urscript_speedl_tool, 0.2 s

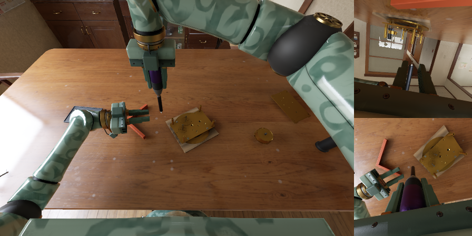R -60 282 324, 0 100 -1, 100 0 -1, 33. L -119 427 309, 97 14 21, -21 -3 98, 22. Base. Head 0 55. Camera 533, 0 82 57, 100 0 0

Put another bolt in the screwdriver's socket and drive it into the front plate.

speedl(in_tool([0.042, 0.117, 0.007, 0.00, 0.00, 0.00]), a=5) # right
rq_move(255) # right
speedl(in_tool([-0.027, 0.007, -0.109, 0.08, 0.50, 0.61]), a=5) # left
rq_move(205) # left
set_base([0.000, 0.000, 0.00])
set_head([0.00, 0.00])
